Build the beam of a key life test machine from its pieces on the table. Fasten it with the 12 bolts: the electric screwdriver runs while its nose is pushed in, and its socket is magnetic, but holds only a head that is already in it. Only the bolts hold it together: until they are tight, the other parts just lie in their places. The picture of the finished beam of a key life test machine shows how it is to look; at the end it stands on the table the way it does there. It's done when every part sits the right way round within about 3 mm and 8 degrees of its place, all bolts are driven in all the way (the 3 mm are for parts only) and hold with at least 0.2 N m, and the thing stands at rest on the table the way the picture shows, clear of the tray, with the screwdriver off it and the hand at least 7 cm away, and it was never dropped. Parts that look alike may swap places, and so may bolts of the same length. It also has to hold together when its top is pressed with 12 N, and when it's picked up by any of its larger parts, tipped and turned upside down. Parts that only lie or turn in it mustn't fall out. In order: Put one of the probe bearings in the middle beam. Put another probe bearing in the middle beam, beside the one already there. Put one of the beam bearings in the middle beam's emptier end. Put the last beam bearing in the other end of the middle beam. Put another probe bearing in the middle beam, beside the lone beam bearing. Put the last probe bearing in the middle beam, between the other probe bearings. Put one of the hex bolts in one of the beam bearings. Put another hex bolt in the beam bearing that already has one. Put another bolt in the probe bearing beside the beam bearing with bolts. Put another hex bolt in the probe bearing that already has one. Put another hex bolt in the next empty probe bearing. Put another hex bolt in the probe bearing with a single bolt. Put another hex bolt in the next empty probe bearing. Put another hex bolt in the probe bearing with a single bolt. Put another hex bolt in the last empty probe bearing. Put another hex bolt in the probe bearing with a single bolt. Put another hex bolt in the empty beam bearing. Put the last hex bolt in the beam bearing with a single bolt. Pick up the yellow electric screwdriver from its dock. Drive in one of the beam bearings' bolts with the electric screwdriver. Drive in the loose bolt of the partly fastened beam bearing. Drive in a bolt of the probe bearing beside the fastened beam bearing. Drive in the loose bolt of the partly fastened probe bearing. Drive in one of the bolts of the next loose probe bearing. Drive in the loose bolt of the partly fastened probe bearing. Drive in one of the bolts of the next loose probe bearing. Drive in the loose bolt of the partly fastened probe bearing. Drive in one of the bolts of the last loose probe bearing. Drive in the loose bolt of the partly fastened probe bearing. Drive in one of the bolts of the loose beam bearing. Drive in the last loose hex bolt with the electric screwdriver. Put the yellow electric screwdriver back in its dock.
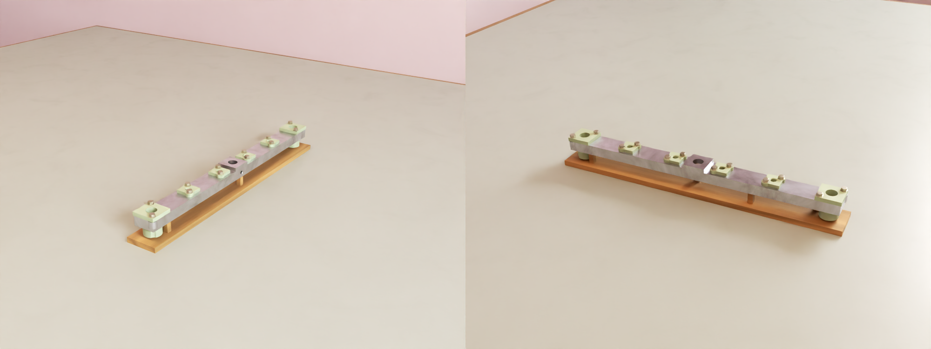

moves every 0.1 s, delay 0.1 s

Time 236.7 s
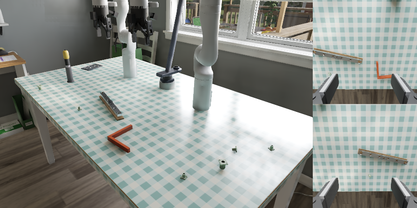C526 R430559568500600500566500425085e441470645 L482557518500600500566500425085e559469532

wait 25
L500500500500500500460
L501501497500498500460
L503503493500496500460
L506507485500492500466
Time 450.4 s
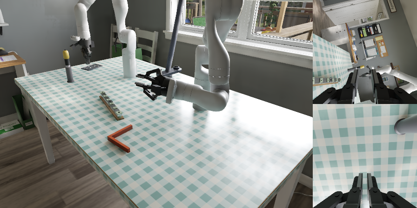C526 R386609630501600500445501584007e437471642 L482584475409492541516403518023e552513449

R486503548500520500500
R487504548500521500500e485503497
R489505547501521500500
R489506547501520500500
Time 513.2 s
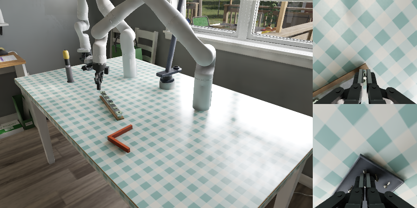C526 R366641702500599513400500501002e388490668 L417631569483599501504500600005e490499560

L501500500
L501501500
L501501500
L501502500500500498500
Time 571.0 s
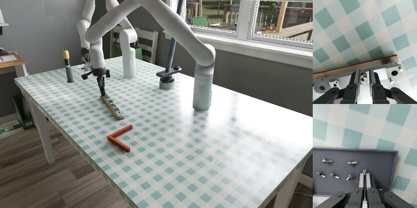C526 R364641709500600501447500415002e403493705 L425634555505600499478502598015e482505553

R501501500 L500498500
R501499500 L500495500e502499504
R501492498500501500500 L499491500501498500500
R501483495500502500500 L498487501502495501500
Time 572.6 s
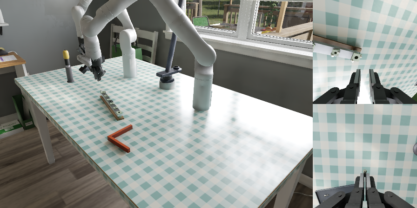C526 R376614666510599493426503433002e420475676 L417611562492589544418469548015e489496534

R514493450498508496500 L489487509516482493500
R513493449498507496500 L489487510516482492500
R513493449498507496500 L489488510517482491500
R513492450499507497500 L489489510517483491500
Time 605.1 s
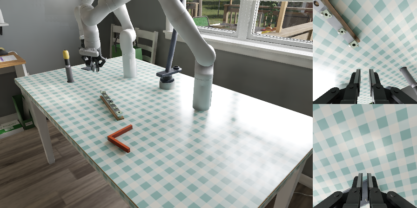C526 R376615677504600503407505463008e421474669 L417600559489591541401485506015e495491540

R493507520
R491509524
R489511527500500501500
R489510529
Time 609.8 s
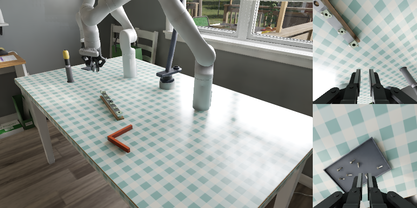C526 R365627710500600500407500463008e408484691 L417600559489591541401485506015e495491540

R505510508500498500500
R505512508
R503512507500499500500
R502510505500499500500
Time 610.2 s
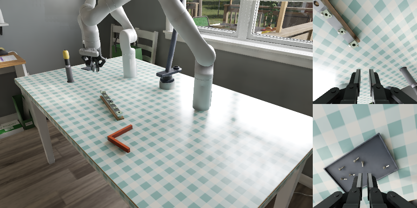C526 R367631713500600500408500461008e407486694 L417600559489591541401485506015e495491540

R502508503
R501505501
hold
R500501500
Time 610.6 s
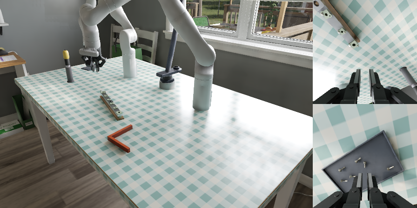C526 R367634714500600500408500461008e405488697 L417600559489591541401485506015e495491540

hold
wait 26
R500502499502500500500
R501506498505501502500
R501508497507502503500
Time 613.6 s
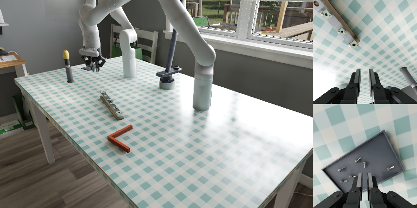C526 R367635713500600502408501461008e404488695 L417600559489591541401485506015e495491540

R501509498508502503500
R500508498507501502500
R501507499503501501500
R500506500
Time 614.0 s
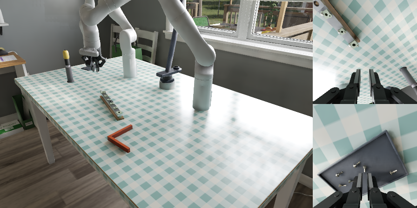C526 R368639713496599512407501463008e399488689 L417600559489591541401485506015e495491541

R501506500
R500506500
R500504500
R500503500
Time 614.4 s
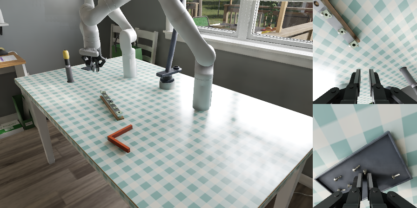C526 R368641713496599511407501463008e397489689 L417600559489591541401485506015e495491540

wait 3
R500503500500500500495
hold
hold
R500503500500500500494
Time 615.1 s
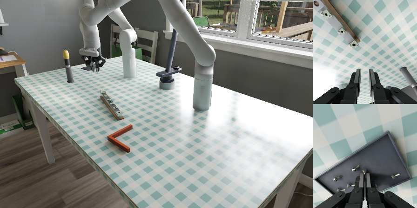C526 R368641713496599511407501463002e397489689 L417600559489591541401485506015e495491540

hold
hold
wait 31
R500500499 L498499502501498500500
R501495498 L496498506503496499500
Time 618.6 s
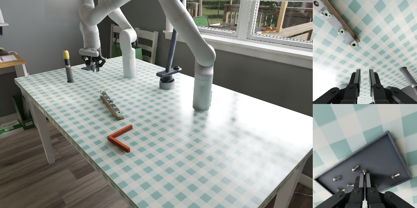C526 R368641713496599511407500463002e397489690 L417599560489590541401485505015e495491540

R501486496499500499500 L493496510505494498500
R501477493498500499500 L489495513508491497500
R503471486497500498500 L485493519511488495500
R505468478496500497500 L483494523513486494500
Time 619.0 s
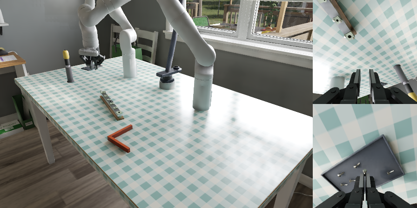C526 R369632709497600509407501463002e405484687 L412597565487586549401490491015e492493539

R506469470495500496500 L481494526514485493500
R508473464494500496500 L481496525515485493500
R509478458494500496500 L483499525514486493500
R510482456494500496500 L486502524512489494500
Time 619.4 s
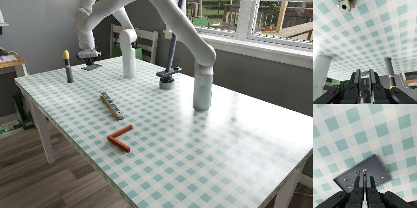C526 R371622697502600503407503463002e413479681 L405595575484577561404503472015e488497538

R511486454494500496500 L489504519508492496500
R513488455494500496500 L493507514506494498500
R513490454494500496500 L497506510
R512491455494500496500 L498505504501499500500
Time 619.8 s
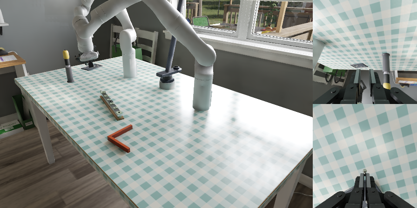C526 R377615676508600494407505463002e420475674 L401598583481571568408512462015e484501538

R511491455494500496500
R511492455494500496500
R511493454494500497500
R511493453494500497500
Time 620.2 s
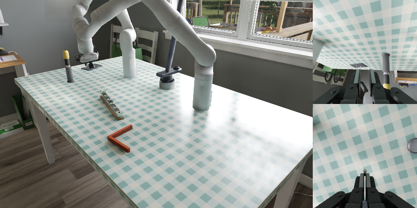C526 R382612656513598486407507463002e422473669 L401598583481571568408512462015e483501538

R511493453494500496500
R511494453494500496500
R511496454494500496500
R511496454494500496500
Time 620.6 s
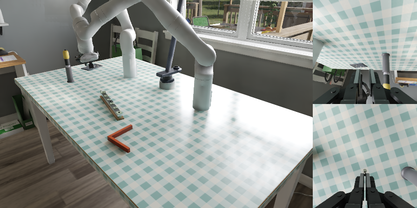C526 R386609636518596479408509462002e422473666 L401598583481571568408512462015e484501538

R511496454493500497500
R511495453493500497500
R512495453494501496500
R510494453494500496500
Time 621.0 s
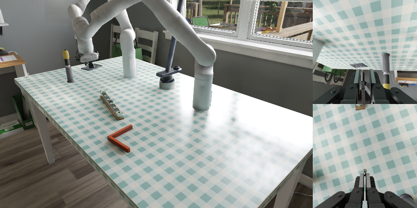C526 R391607617523593471408511462002e419474663 L401598583481571568408512462015e484501538

R510493455494500497500
R510493458494500497500
R509493464495500498500
R506494472496501498500
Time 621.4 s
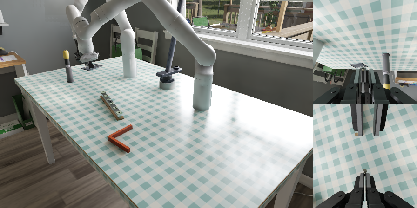C526 R396604599527590465409512461002e416475660 L401598583481571568408512462015e484501538

R504495480
R502497488498500499500
R501498494
hold
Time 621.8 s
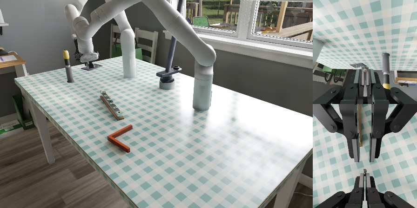C526 R397603593528588462409512460002e415475659 L401598583481571568408512462015e484501538

hold
hold
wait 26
L500501501
L499503502
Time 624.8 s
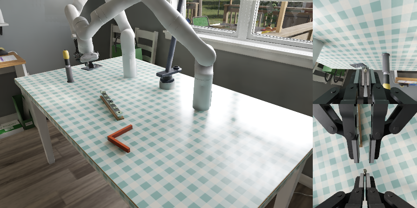C526 R397603593528588462409512460002e415475659 L401598583481571568408512462015e484501538

L499505504500499499500
L498507506
L498507506500499499500
L498507505
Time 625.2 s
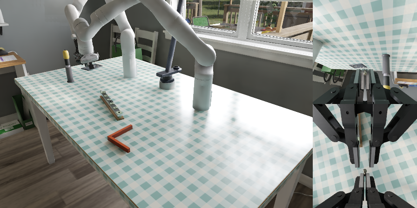C526 R397603593528588462409512460002e415475659 L400601585481571568409513461015e482503539

L499504505
L499502504
hold
hold
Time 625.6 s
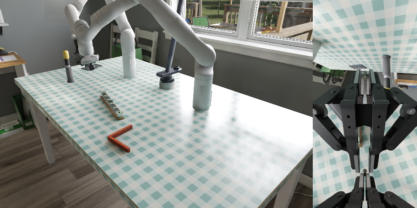C526 R397603593528588462409512460002e415475659 L400602586481571568409513460015e482503540

L500500500
hold
L500500500499500500485
hold
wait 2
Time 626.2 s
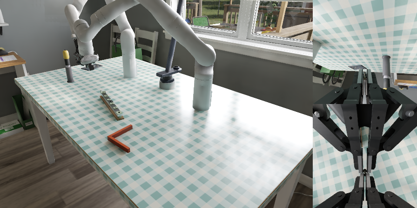C526 R397603593528588462409512460002e415475659 L400602586481572567409513460006e482503541

hold
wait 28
R500500500500500500514
R500500500500500500503
hold
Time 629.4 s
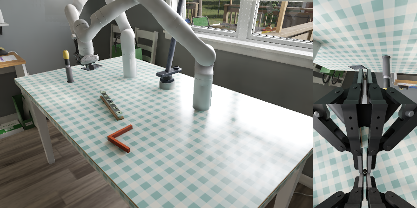C526 R397603593528588462409512460020e415475659 L400602586481572567409513460006e482503541

R500500502 L500499499
R498501505 L501497497500500501500
R495502511 L502494493499502503500
R493503518501500501500 L504492490497505504500
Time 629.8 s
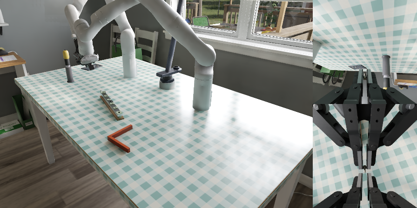C526 R396603595528588462409512460008e415475660 L400601585480572567408511461006e483502540

R490504527502499502500 L507491487494508507500
R487504535502498503500 L509491484491511510500
R485505542503498503500 L511493480488514513500
R486504544504498503500 L513496478487516514500
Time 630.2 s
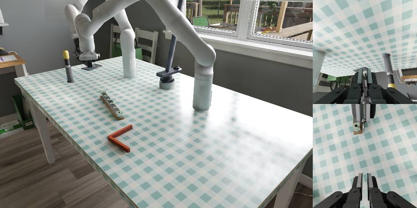C526 R391605609526590465409510459008e416475664 L404598578480577561403494476006e488497539

R485505545504497504500 L514500478486518514500
R486505544504497504500 L515502479486519513500
R486504545504497504500 L516503480486519513500
R487503545504497504500 L517505479486519513500
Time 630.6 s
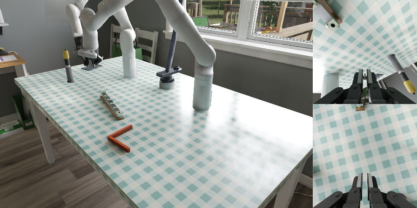C526 R385607628522593470411507455008e418474668 L410598569479584551404472506006e495491538

R486504546504498504500 L517507480486519512500
R486504546504498503500 L516509481486520511500
R486504547504497503500 L516510482485520510500
R486504547505497503500 L517511481485520510500
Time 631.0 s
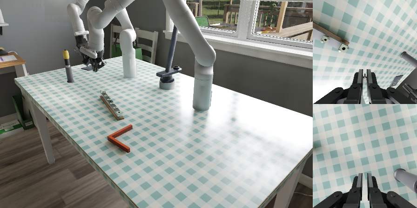C526 R379608648518595476412504452008e419475672 L417602561478589539417462540006e501487537

R487504547505497504500 L517511482485521509500
R486503546504497504500 L516514482485521508500
R487504546504497503500 L516516483486521507500
R486505545504498503500 L516517483486521507500
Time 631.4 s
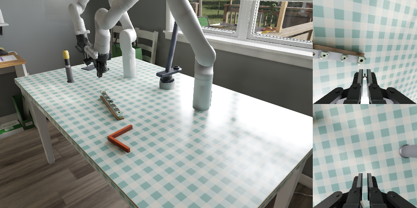C526 R373610668514597482414502449008e417476677 L425608553476593527439464571006e505484537

R487506545504498504500 L515517484485522506500
R487507545505497504500 L515516486485522505500
R487509545505497503500 L514518487485522504500e502499508
R486510544504497503500 L512519488485522504500
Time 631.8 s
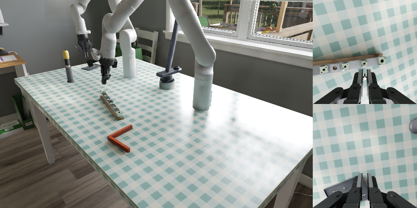C526 R368613687509599488416501446008e415478683 L431615547476596515469478592006e506483538

R488512544504497503500 L510521491486521503500
R490514544505498504500 L509522493487519502500
R490518542505498504500 L506521495490516501500
R490522537504497503500e485512515 L504518497492512501500
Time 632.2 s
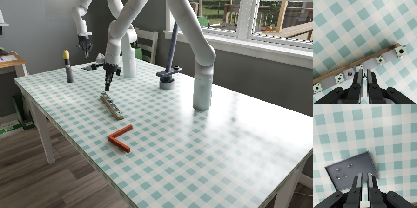C526 R363619705505600494418501442008e410483691 L434624543475597504497495600006e503485541

R491525531504497503500 L502514498495507501500
R493527526504498503500 L500509500497503501500
R495526519504498502500 L500504499499501500500
R497522513503499502500
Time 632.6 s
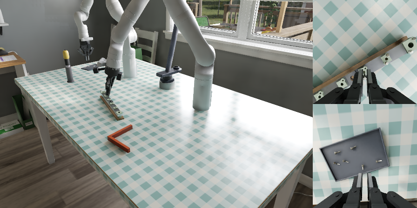C526 R360630717502600499420501439008e403489698 L435629543475597501504500600006e501487543

R497516506 L500500500
R498509503
R499504501
hold
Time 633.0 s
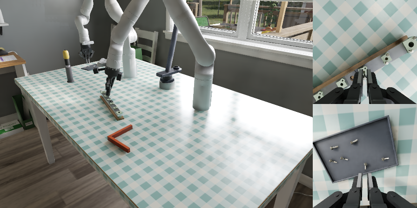C526 R359634719500600500421501439008e401491700 L435629543475597501505500600006e501487542

hold
hold
hold
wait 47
R500501500502499501500
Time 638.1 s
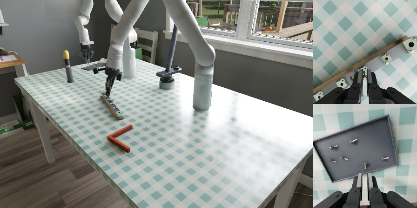C526 R359635719500600500421501439008e401491700 L435629543475597501504500600006e501487542

R501503500506499505500 L498502500501500500500
R501503499510500508500 L496504500
R501502499512500509500 L496504500501500499500
R500502497512499509500 L497503501
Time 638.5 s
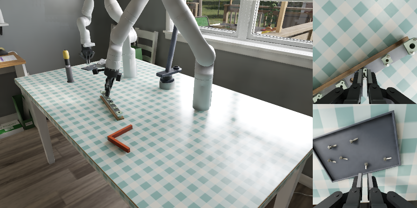C526 R360636719493599510421501439008e401489695 L434630543475597502504499600006e500488542

R501502498512499509500 L497503501501501500500
R500502498511500508500 L497504500501501500500
R500502498511500508500 L498503500501500500500
R501503498511499508500 L500503500
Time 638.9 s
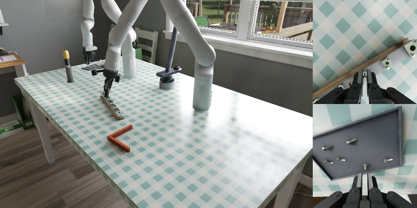C526 R360637718479594527421501438008e394488677 L433631543476597504505497600006e498489540

R502504499508499506500
R500504501504500503500 L501502500500500499500
R499505501e488508490 L501502500500500498500
R500506500 L501501500500500497500
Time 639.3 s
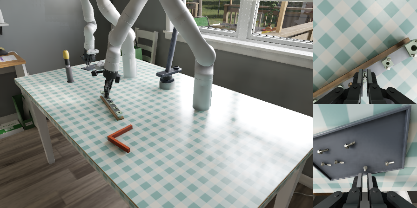C526 R360639718474591533422501438008e388491669 L433632543476597504505497600006e497489540

R500505500 L501501500500500495500
R501504501 L500502500500500492500
R500503500 L499503500499500489500
L498503500499500486500
